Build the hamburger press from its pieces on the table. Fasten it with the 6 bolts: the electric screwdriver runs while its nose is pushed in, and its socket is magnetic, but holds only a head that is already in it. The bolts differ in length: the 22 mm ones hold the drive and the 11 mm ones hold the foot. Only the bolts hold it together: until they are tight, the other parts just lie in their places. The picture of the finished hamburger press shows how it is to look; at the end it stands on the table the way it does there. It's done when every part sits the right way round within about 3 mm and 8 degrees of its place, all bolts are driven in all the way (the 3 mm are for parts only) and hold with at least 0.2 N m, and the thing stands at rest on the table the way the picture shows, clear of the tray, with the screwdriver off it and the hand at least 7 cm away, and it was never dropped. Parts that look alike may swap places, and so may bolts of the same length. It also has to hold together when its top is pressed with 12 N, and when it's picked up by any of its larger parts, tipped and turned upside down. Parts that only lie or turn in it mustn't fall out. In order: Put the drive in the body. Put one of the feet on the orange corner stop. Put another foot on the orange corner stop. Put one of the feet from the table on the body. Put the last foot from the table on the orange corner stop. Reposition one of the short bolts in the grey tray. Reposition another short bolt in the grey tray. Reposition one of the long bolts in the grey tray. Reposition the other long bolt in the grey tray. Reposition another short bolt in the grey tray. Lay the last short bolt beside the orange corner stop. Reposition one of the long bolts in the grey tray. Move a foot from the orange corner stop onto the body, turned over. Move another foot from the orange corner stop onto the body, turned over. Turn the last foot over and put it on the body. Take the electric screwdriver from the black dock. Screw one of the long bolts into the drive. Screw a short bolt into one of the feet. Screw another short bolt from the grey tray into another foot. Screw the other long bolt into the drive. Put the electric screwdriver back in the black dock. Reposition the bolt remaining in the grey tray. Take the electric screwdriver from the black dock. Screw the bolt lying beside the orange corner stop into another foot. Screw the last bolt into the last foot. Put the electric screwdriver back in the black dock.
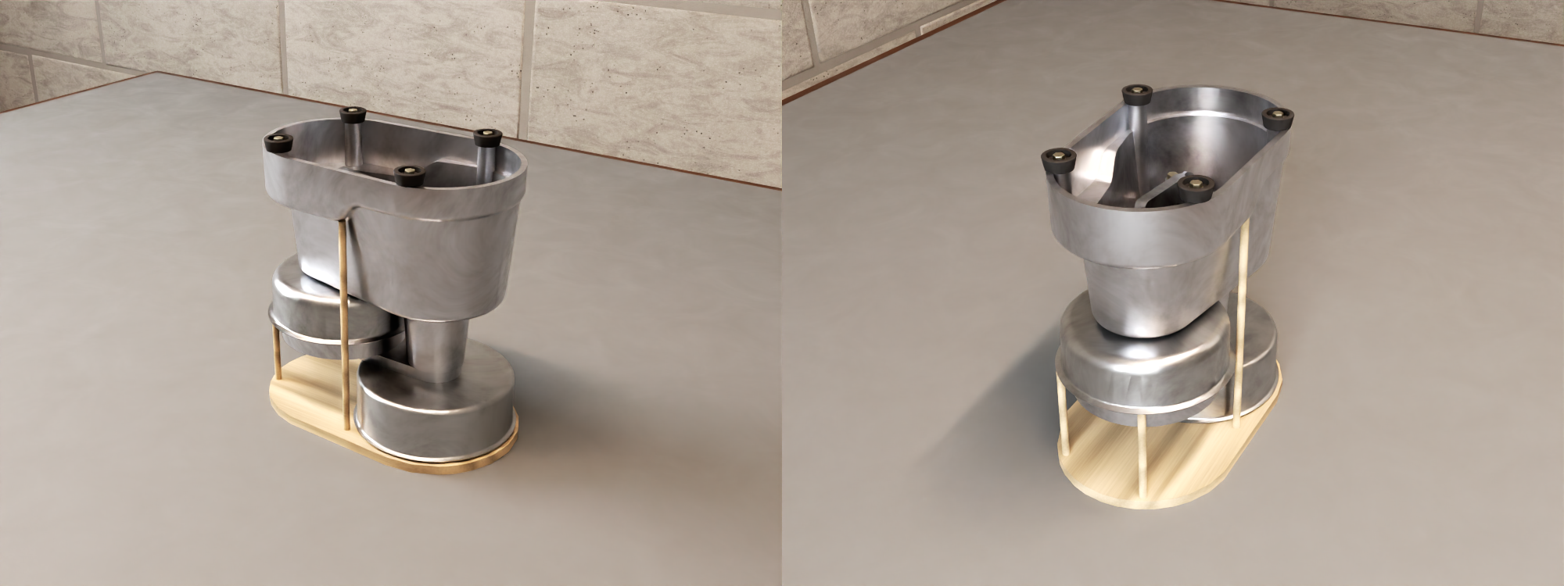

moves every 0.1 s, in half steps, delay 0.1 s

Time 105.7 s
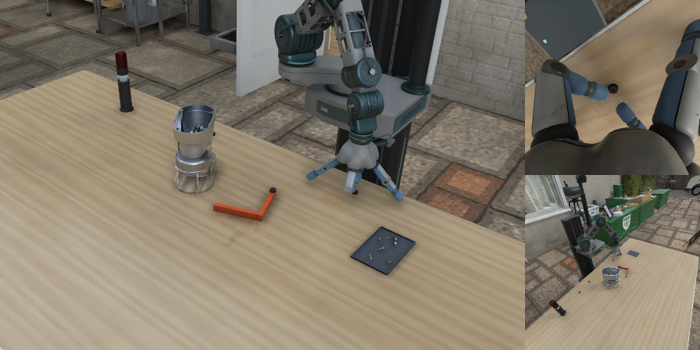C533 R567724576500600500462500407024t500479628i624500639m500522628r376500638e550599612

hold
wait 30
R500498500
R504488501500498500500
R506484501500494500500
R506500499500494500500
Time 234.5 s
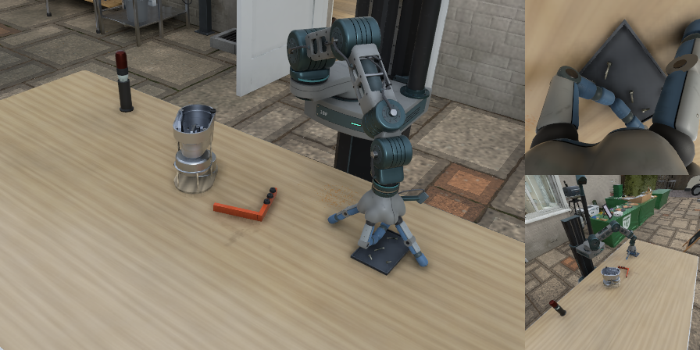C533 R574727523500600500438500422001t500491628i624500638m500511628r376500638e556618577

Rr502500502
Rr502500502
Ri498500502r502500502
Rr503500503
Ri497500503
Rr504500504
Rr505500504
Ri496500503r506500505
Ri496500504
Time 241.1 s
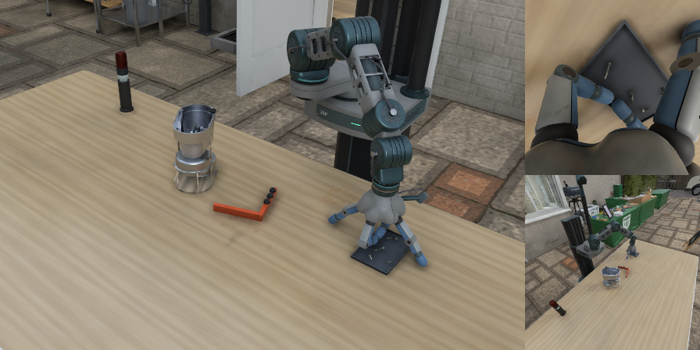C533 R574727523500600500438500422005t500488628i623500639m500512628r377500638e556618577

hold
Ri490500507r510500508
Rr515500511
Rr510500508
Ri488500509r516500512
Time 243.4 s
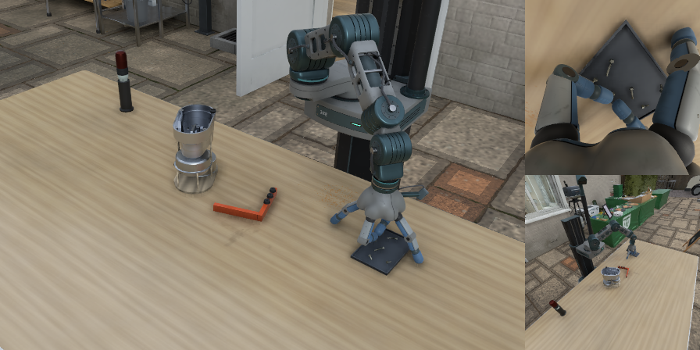C533 R574724524501600500440500420006t500488628i612500647m500512628r387500646e555616578

R528470506500448502500i511500492r488500492
R532480507500448502500i513500490r487500490
R535494508500458500500i510500492r491500493
R524506507500476500500i505500496
R513516503i503500498
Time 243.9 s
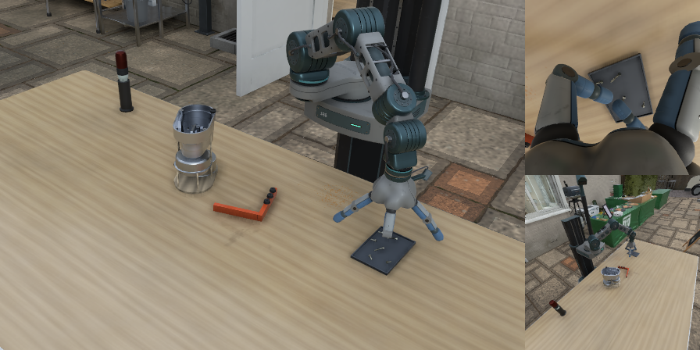C533 R581718525500600500477500403006t500487628i621500640m500512628r378500640e558613581

R504514501
R500506500
hold
hold
hold
hold
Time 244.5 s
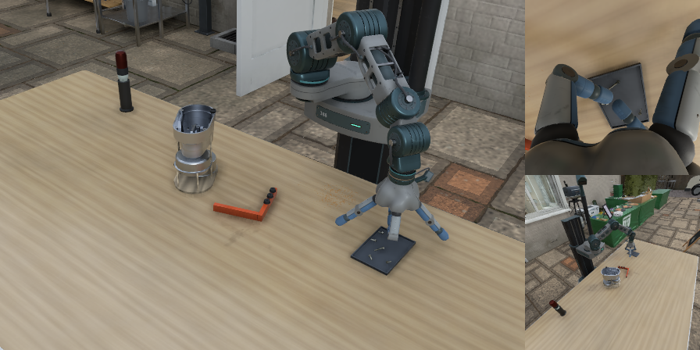C533 R583721526500600500480500402006t500487628i624500638m500512628r376500638e560614580

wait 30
R502500500
R506506501
R513514501
R518520500
R518520498
R512518499
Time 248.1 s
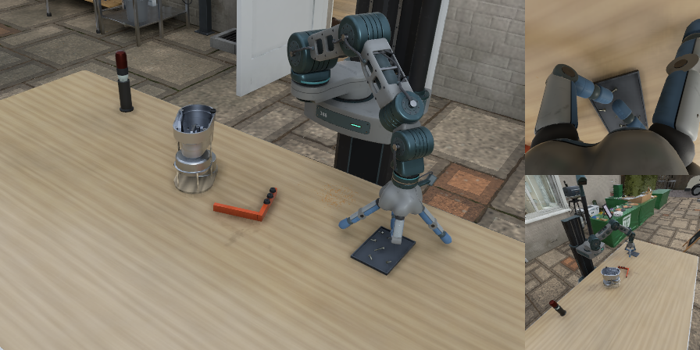C533 R586724526500600500481500402006t500487628i624500638m500512628r376500638e561616579

R504516501
R502516502
R500516500
R500516500i501500499
R500514502500498500500i501500499
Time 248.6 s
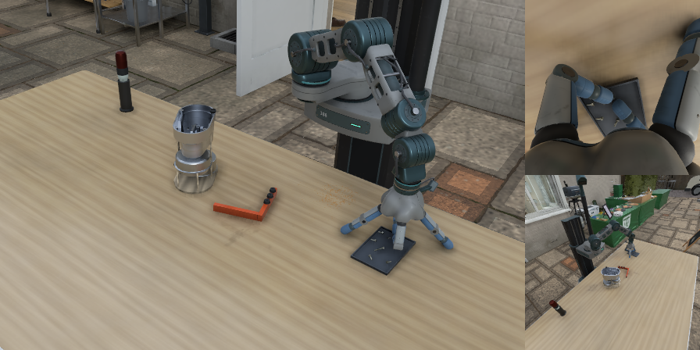C533 R587728526500600500480500402006t500487628i625500637m500512628r375500637e563618577

R500514502r501500501
Ri499500501
Rr502500502
Ri498500502r503500502
Ri497500503r503500503
hold
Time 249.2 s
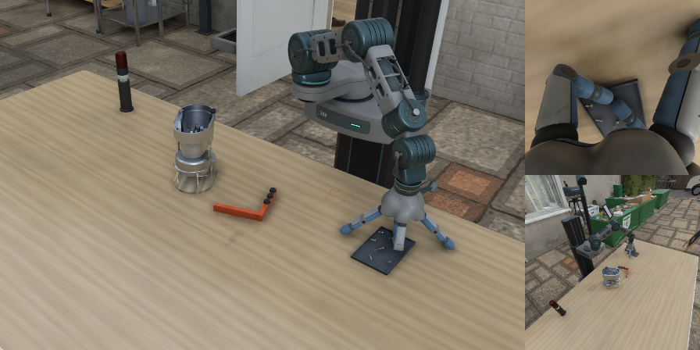C533 R587728526500600500481500402006t500488627i627500635m500512628r373500636e563619577

Ri496500504
Rr505500504
Ri495500504r504500503
Rr505500505
Ri493500506r505500504
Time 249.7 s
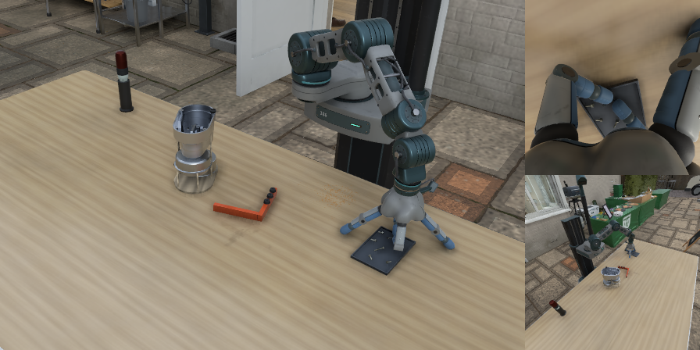C533 R587728526500600500481500402006t500488627i627500635m500512628r373500635e563619577

Ri494500505r505500505
Ri495500504r507500506
Ri495500505
Rr509500507
Ri495500505r507500507
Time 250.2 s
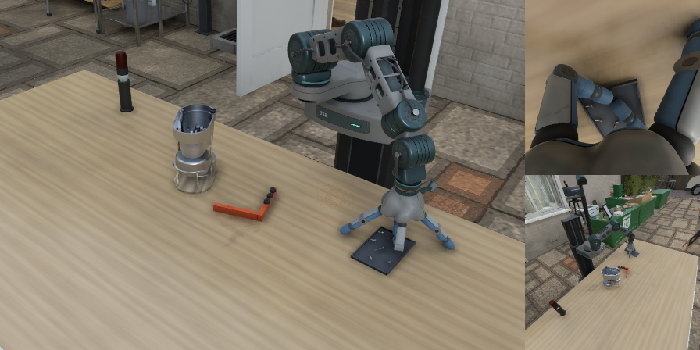C533 R587728526500600500481500402006t500488627i627500635m500512628r373500635e563619577

Ri492500507r509500508
Ri491500509r509500508
Ri490500509
Ri490500509
Ri489500509r509500508
Ri489500510
Ri488500510r510500509
hold
Ri488500510r511500510
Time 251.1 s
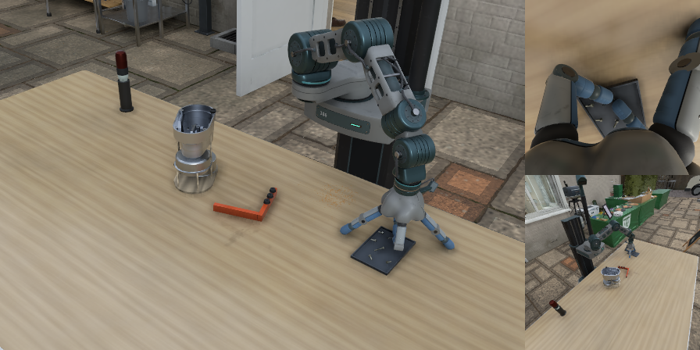C533 R587728526500600500481500402006t500488628i626500636m500512628r374500636e563619577

Ri487500510r512500511
Ri487500511r513500511
Rr513500511
hold
Ri486500511
Ri486500512r513500511
hold
Rt500505500i494500506m500495500r506500506
Ri498500502r503500503
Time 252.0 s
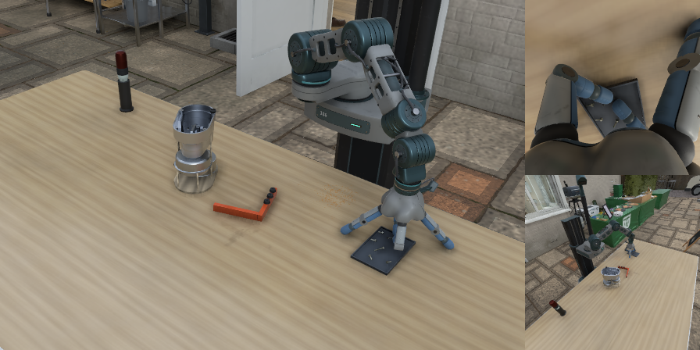C533 R587728526500600500481500402006t500488628i625500637m500512628r374500636e563619577

Rt500505500i499500501m500495500r502500502
Rt500501499m500498498r503500503
Ri496500504r505500504
Ri495500505r506500505
R498510502i494500506r506500506
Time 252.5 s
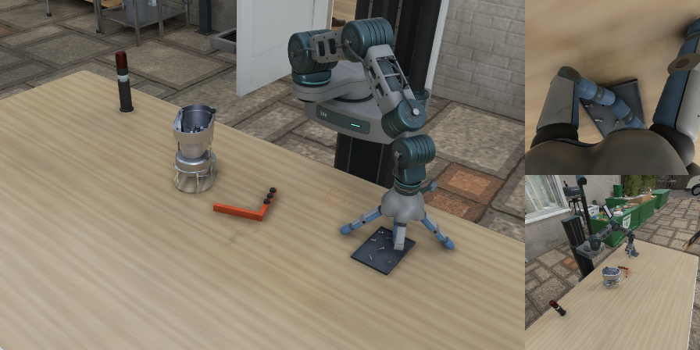C533 R587728526500600500481500402000t500491628i626500636m500509628r373500636e563619577

R496506501r506500505
R496500501
R498492500r506500506
R500484500i494500505r506500505
R500480502
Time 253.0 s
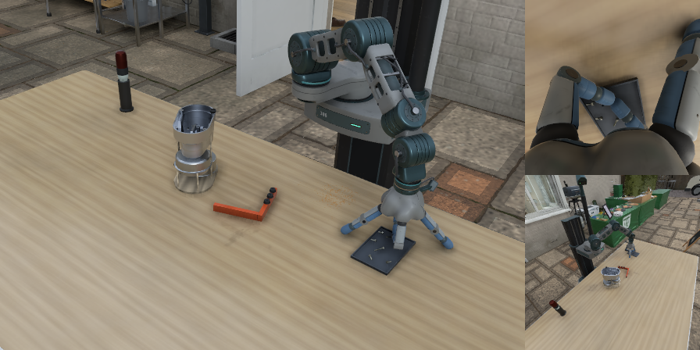C533 R587727526500600500481500402000t500491628i623500639m500509628r376500639e563618578

R500480502r503500502
Ri496500503r504500503
R500498500r504500503
hold
hold
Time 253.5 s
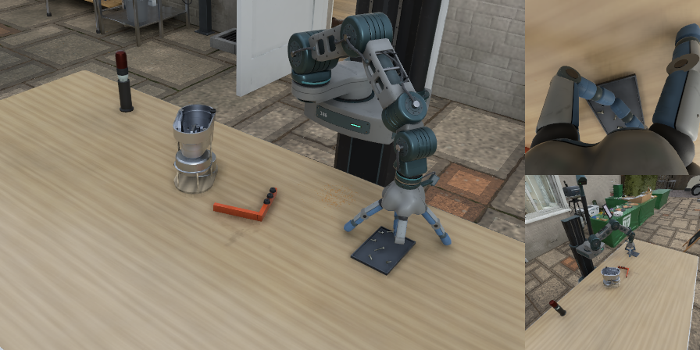C533 R587723526500600500481500402000t500491628i617500644m500509628r383500644e562616579

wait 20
Rm500499499
hold
hold
hold
hold
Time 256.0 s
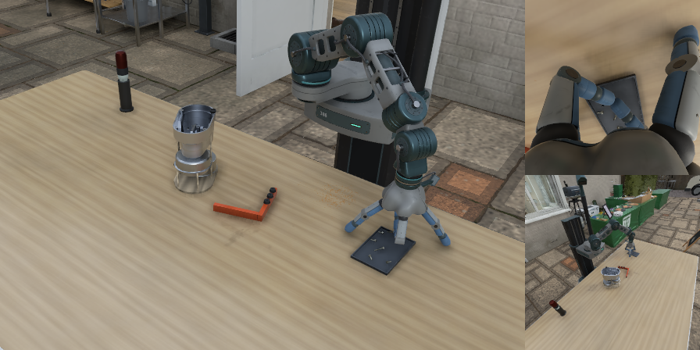C533 R587723526500600500481500402000t500491628i616500645m500509628r385500645e563616579

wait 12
R498494498500508500500
R492486500500516500500i501500500r499500500
R484484500500532500500i501500499r499500499
R475488499500548500500r498500499
R469500501500554500500i502500498
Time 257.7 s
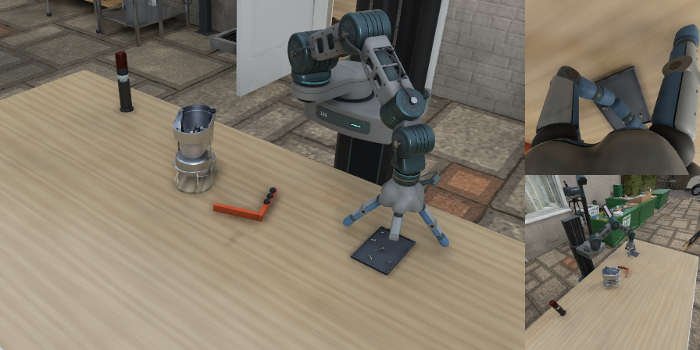C533 R585721526500600500465500406000t500491628i617500644m500509628r384500645e561614579

R471510500500552500500i504500497r498500499
R480518501500536500500r499500499
R490524502500516500500r497500497
R498518502
hold
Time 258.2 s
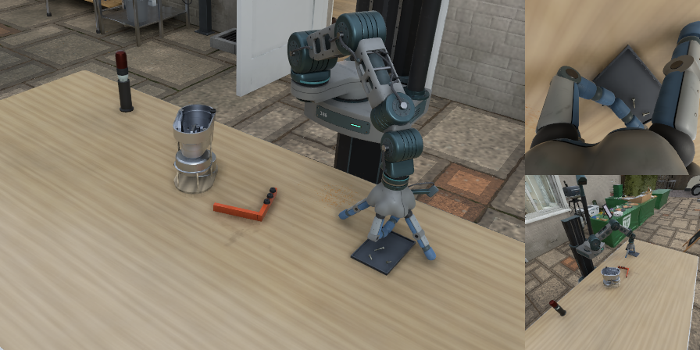C533 R580725526500600500437500422000t500491628i620500641m500509628r381500642e559615579

hold
R500500500
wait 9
R500504500500502500500
R498510500e496512501
R500514500
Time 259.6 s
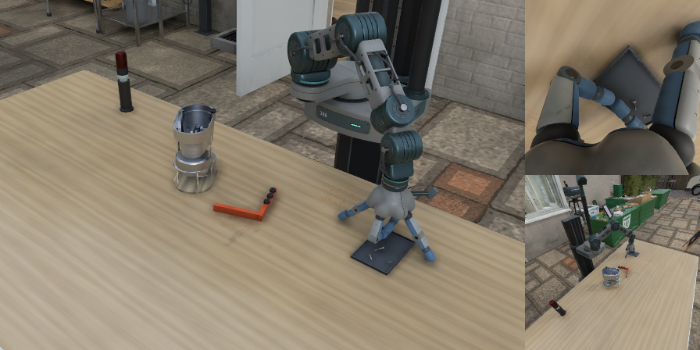C533 R580726526500600500437500423000t500491628i621500641m500509628r379500641e559616578

R498516502
R500514502
R500512502
hold
hold
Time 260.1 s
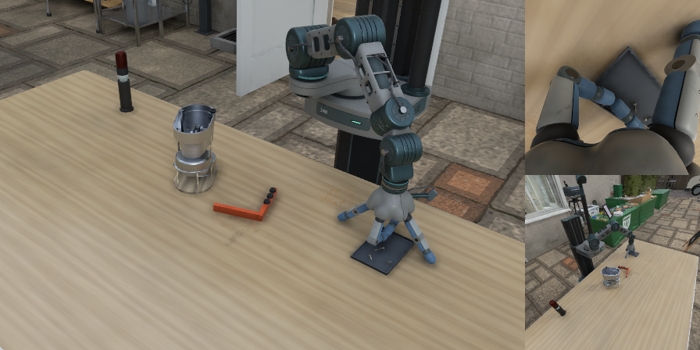C533 R580727526500600500437500423000t500491628i622500640m500509628r377500639e559617578

Ri499500501
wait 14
Ri499500500r501500501
Rm500499500
Rt500499500i500500501m500501500r501500500
Rt500497500i503500497m500503500r501500500
Ri499500501r501500501
R498508502i499500501r501500501
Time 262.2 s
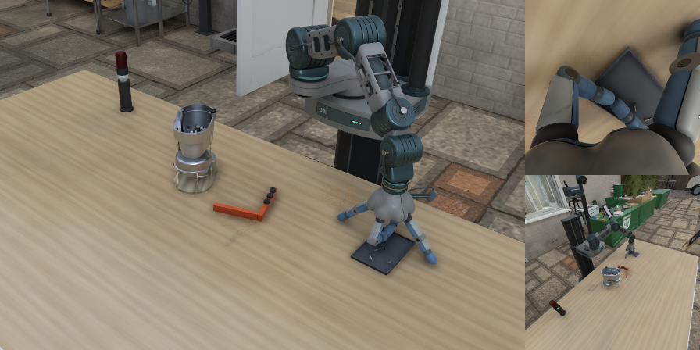C533 R580727526500600500437500423001t500490627i625500637m500510628r376500638e559618578

hold
Rr499500500
Rr502500502
Ri496500503r503500503
Ri496500504r503500502
Rr503500503
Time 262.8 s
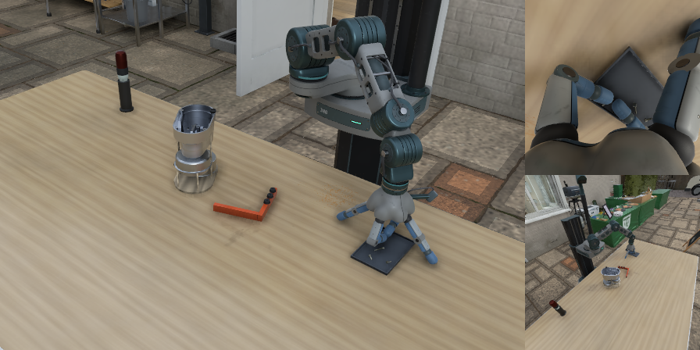C533 R580728526500600500437500423005t500488628i626500636m500512628r374500637e559618578

Ri498500503
Ri495500505
Ri493500506r504500504
Ri493500506r506500505
Ri493500507r506500505
Rr506500506
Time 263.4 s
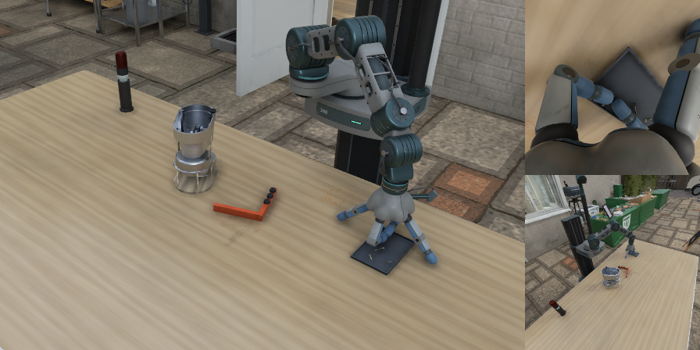C533 R580728526500600500437500423005t500488628i625500637m500512628r374500637e559618578

Ri493500506r503500503
Ri492500507r504500504
Ri492500507r508500507
hold
Rr509500508
Ri491500508r508500507
hold
Rr509500507
hold
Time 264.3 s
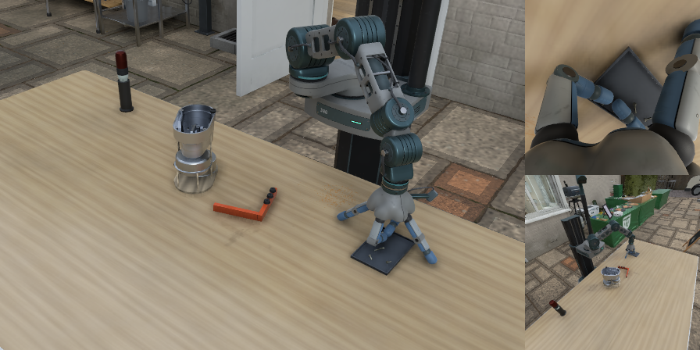C533 R580727526500600500437500423005t500488628i623500639m500512628r375500637e559617578

Ri491500507r509500508
Rr511500510
Ri491500508r512500510
Ri490500508r510500508
Rr510500508
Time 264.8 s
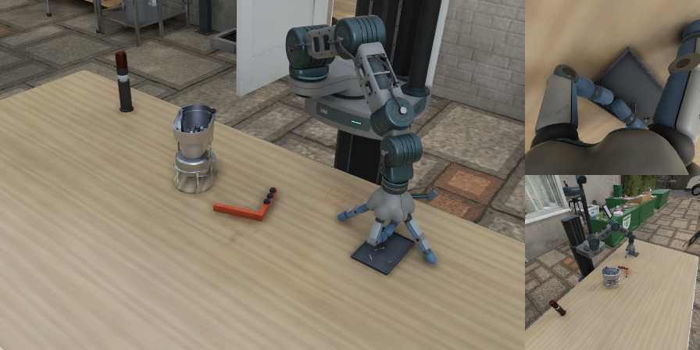C533 R580727526500600500437500423005t500488628i623500639m500512628r376500638e559617578

Ri490500508r511500508
Ri489500509r511500509
Ri491500508
Rr512500509
Ri489500509r513500510
Rr511500509
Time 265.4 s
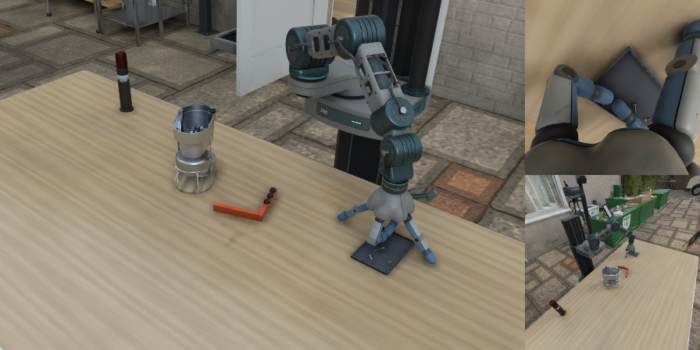C533 R580727526500600500437500423005t500488628i623500639m500512628r377500638e559617578

Rr513500510
Rr514500511
Rr516500512
Rr517500513
Rr516500512
Rr516500512
Rr517500513
hold
Rr517500512
Rr515500510
Rr514500510
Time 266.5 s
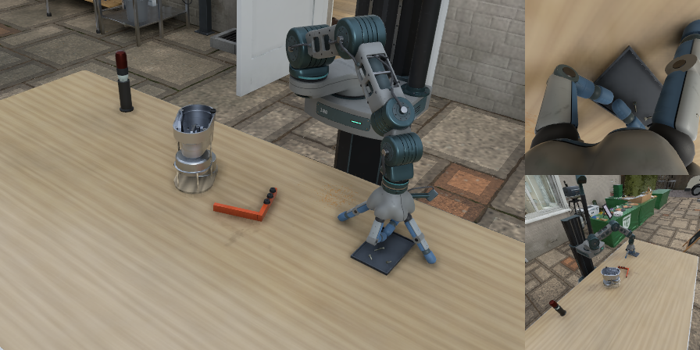C533 R580727526500600500436500423005t500488628i623500639m500512628r378500640e559617578

Rr517500512
Rr515500511
hold
Rr516500512
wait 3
Rr516500511
Ri489500509
Rr514500510
hold
Rr513500509
hold
Ri490500508
Rr515500511
Rr511500508
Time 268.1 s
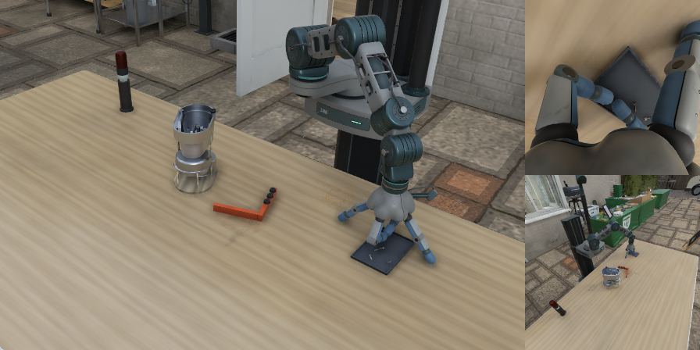C533 R580727526500600500437500423005t500488628i622500640m500512628r378500639e559617578

hold
Ri490500508
Rr510500508
Rr515500511
Rr510500508
Rr511500508
Ri491500507
hold
Rr515500511
Rr509500507
Rr515500511
R498510502r509500507
R498498502r515500511
R498486500502498500500r509500507
R495478495500482498500i491500506r509500507
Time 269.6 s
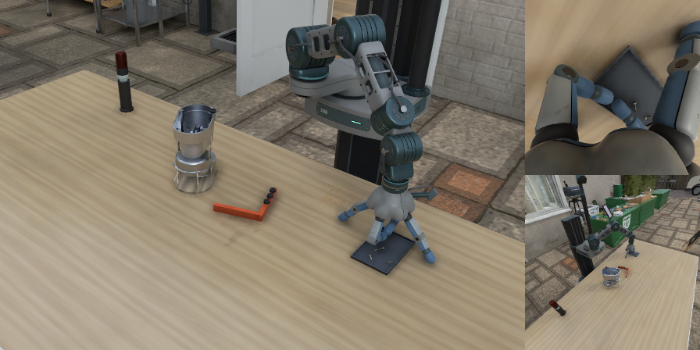C533 R580726526500600500437500423005t500488628i619500642m500512628r382500643e559617578

R493472487500466498500t500499500m500501500r508500506
R490474484500452500500i506500496r494500496
R489478480500442500500i510500493r489500492
R489484478500438500500i510500493r488500490
R489486478500436500500r492500494
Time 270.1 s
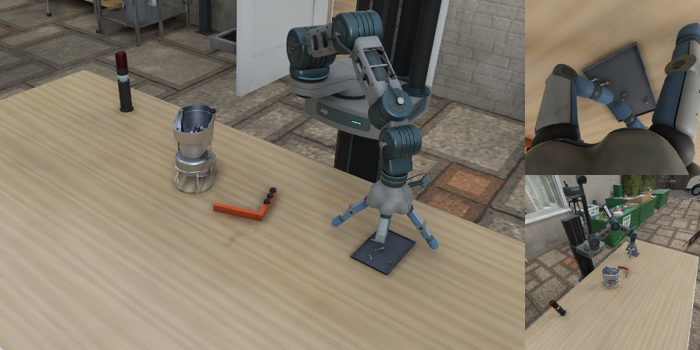C533 R577720522500600500471500404007t500487628i620500642m500513628r381500643e557615578

R488488476500436500500
R486490476500438500500
R486496473500444500500i501500499e495518487
R487504472500452502500
R494514483500470502500
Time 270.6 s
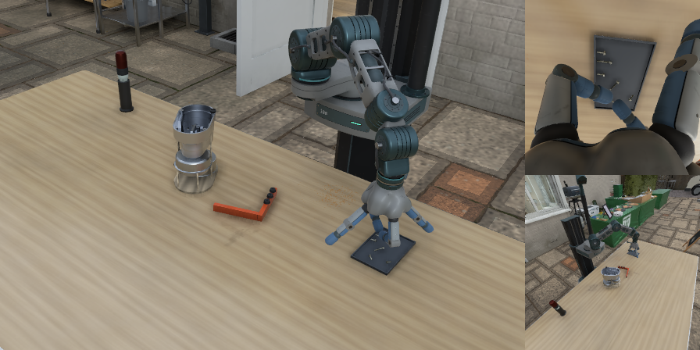C533 R574718516500600501526500403007t500487628i623500639m500513628r376500638e555616575

R501520496
R500516502
hold
hold
hold
hold
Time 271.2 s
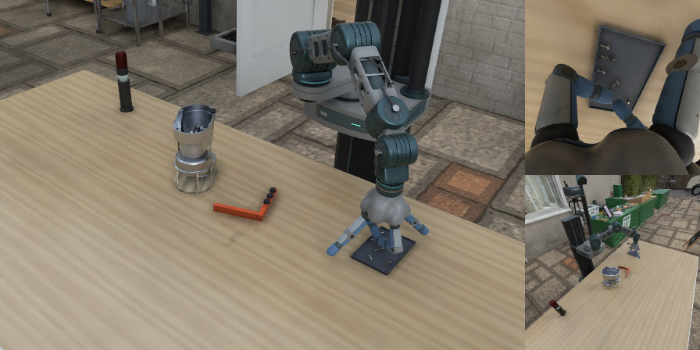C533 R573721514499600501534501406007t500487628i624500638m500513628r376500638e556619573

hold
R500500500
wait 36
R502502502
R507510505
R514518509
R517520511
R514520509
R508520506
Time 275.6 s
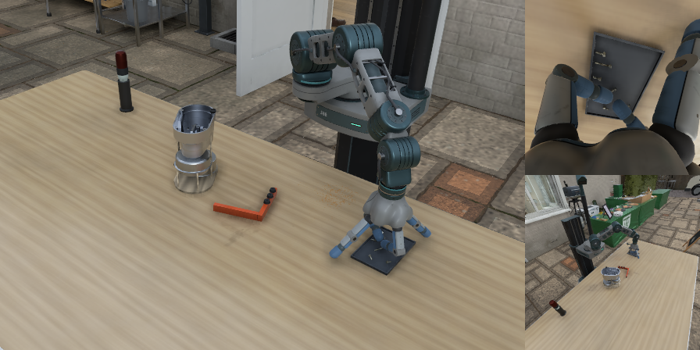C533 R576724516499600501534501406007t500487628i624500638m500513628r376500638e557620573

R503520503
R500520500
R498516498
R498514500
R498512500500500500500r501500501
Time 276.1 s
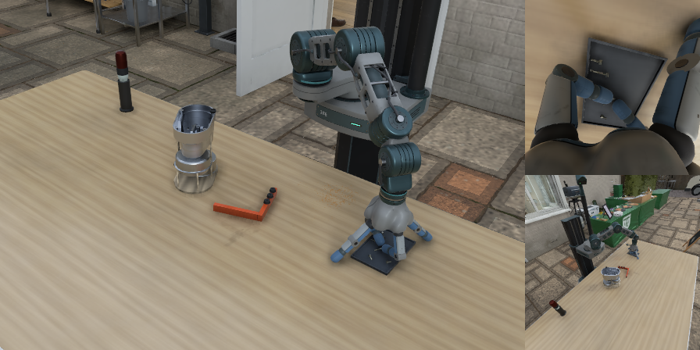C533 R577728516500600501534501406007t500487628i626500637m500513628r375500637e558622572

R500512500
hold
Ri497500502r502500502
Ri497500503r503500502
hold
Rr503500503
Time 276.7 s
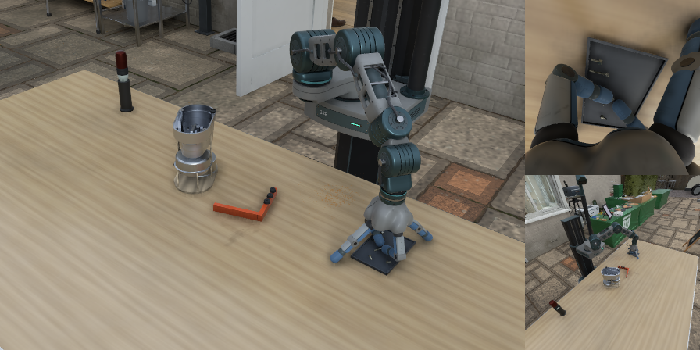C533 R577728516500600500534500406007t500487628i627500635m500513628r374500636e558622572

Ri495500504r503500503
Ri496500503r502500502
Ri495500504r505500505
hold
Ri494500506
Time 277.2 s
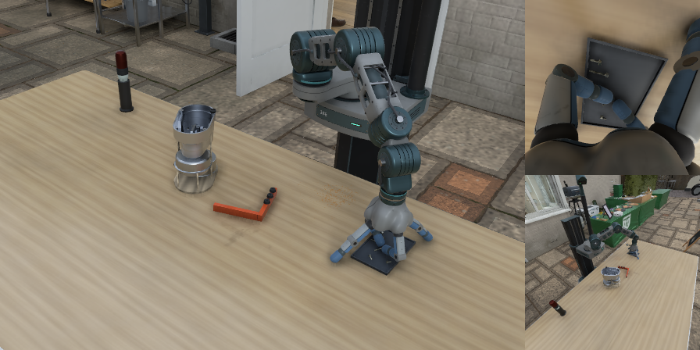C533 R577728516500600500534500406007t500487628i626500636m500513628r373500635e558622572

R498510500
Ri493500506
Ri493500507
Ri492500507r505500505
hold
Rr506500505
Ri491500508
Rr507500506
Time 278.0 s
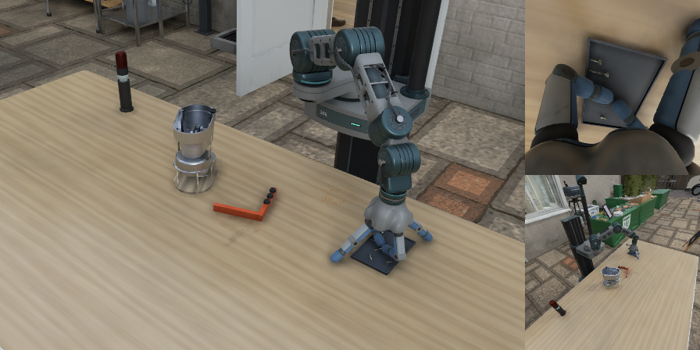C533 R577728516500600500534500406007t500487628i626500636m500513628r374500636e558622572

Rr509500507
Ri490500509r508500507
Rr509500507
Ri489500509r506500506
hold
Ri489500509r507500506
Ri489500510r511500509
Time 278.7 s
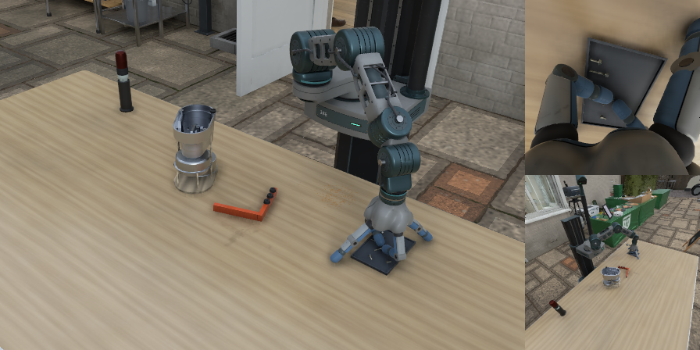C533 R577728516500600500534500406007t500487628i625500637m500513628r373500636e558622572

Rr511500510
Rt500501500i490500509m500498500r510500509
Rt500505500i496500504m500495500r504500504
Ri499500501m500495500r502500502
Rt500505500m500494500
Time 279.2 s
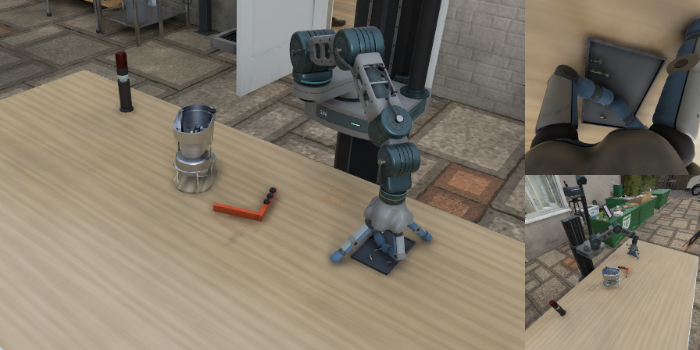C533 R577728516500600500534500406001t500490628i625500637m500510628r374500636e558622572

Rt500501499i497500502m500498498r503500503
Ri495500504r505500504
Ri494500505r505500505
R498508500i495500505r506500506
R498502500
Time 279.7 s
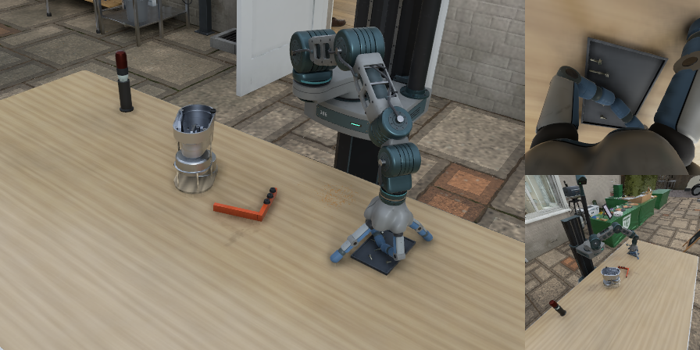C533 R577728516500600500534500406000t500491628i626500635m500509628r374500636e558622572

R498494502i494500505r507500506
R500486502i494500506
R500482502i494500506
R500480500i495500505r506500505
R500484498
